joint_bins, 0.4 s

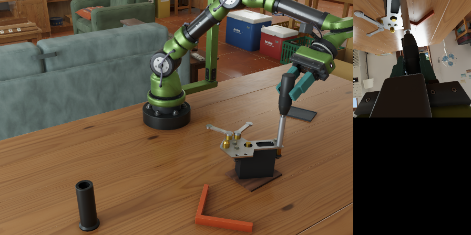R joints -38 40 -17 66 -79 122 -107, 460 73 256, 0 -79 -61, 100 0 0, 33. Camera 1062 -653 647, -74 49 -46, 55 84 0

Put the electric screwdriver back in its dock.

127 127 125 123 125 134 119 63
